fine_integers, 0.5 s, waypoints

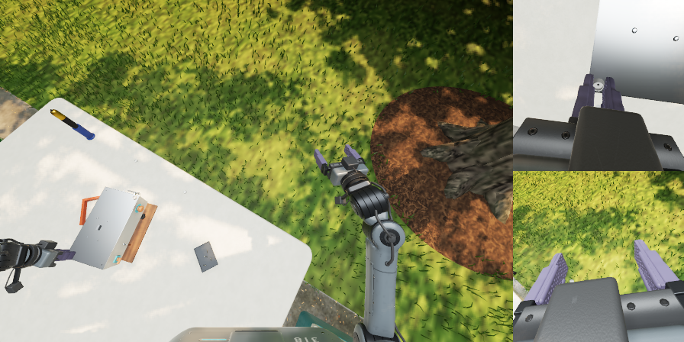R 506 -248 1183, 89 15 -43, 17 -99 0, 94. L 189 710 961, 0 -1 -100, -27 -96 1, 15. Base. Head 0 69. Camera 216 0 1758, 36 0 -93, 0 -100 0
50557,-24812,118345,-25692,-2153,-16269,9400,18896,70978,96135,31016,-4278,-22,1538,0,0,0,9,12000

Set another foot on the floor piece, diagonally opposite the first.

50554,-24838,118347,-25694,-2161,-16256,9400,18893,70973,95835,31036,-4279,-15,2538,1,2,0,-3,12000
